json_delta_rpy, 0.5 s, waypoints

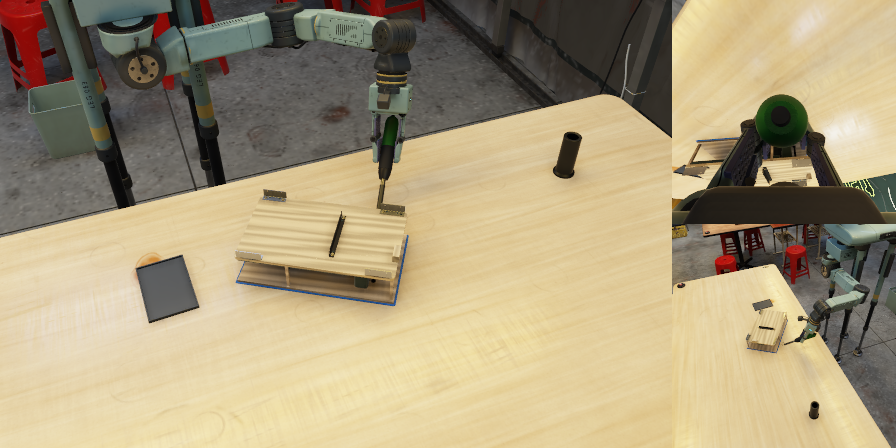R 620 460 853, 32 -17 -93, 58 82 5, 30. Base. Camera 1669 -11 1713, -69 23 -68, 34 94 -3

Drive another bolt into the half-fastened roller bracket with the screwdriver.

{"arm": {"position": {"x": 15.5, "y": -9.6, "z": -0.4}, "rotation": {"roll": 0.0, "pitch": -0.1, "yaw": -0.1}, "grip": 0.01}}
